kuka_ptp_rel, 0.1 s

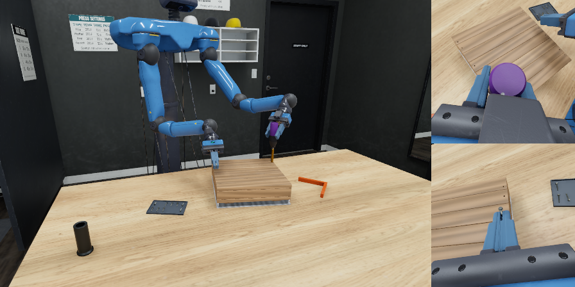R joints -17 -1 101 -44 -69 -119, 558 -218 893, 65 -48 -59, -62 -79 -4, 2. L joints 2 38 65 51 -95 -79, 664 59 995, 8 -77 -63, -100 -9 -1, 41. Torso joints 704. Base. Camera 1286 -963 1317, -67 68 -30, 72 70 -1

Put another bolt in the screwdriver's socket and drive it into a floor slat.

R: PTP_REL {A1 -3.28, A2 1.27, A3 -3.06, A4 -6.52, A5 0.36, A6 4.40}
R: GRIP(3.3)
L: GRIP(30.9)
